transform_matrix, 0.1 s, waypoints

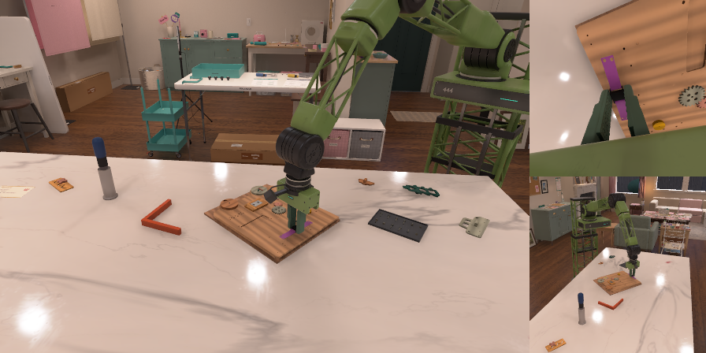R 1022 -90 38, -1 0 -100, -6 -100 0, 21. Base. Camera 1615 403 593, -62 -64 -45, -72 69 0
matrix: 0.998 -0.060 -0.005 1.022 -0.060 -0.998 0.002 -0.090 -0.005 -0.001 -1.000 0.038; gripper: 0.021
base: 0.000 0.000 0.000

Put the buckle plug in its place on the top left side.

matrix: 1.000 -0.002 0.002 1.023 -0.002 -1.000 0.003 -0.087 0.002 -0.003 -1.000 0.026; gripper: 0.013
